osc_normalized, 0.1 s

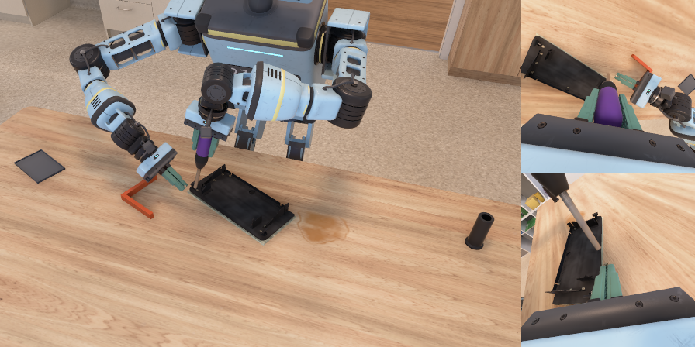R 491 -111 80, 15 80 -58, 94 -29 -17, 2. L 505 -25 244, -5 -25 -97, 0 -97 25, 34. Base. Camera 1341 382 942, -73 -22 -65, -30 95 1

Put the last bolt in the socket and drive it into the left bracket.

[-0.004, 0.039, -0.004, 0.011, -0.059, 0.038, 1.00, 0.000, 0.000, 0.000, 0.000, 0.000, 0.000, 0.54, 0.000, 0.000, 0.000]
